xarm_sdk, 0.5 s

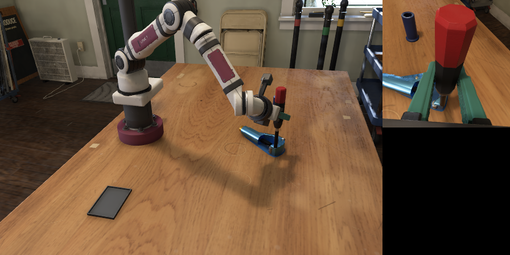R 501 -18 142, 36 79 -50, 91 -42 0, 28. Camera 508 -885 581, -29 82 -49, 95 30 -5
arm.set_servo_cartesian([501.3, -18.5, 141.9, 179.9, -60.2, 65.3])
arm.set_gripper_position(295)

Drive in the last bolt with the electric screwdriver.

arm.set_servo_cartesian([509.7, -0.2, 173.9, 180.5, -59.2, 65.4])
arm.set_gripper_position(2)
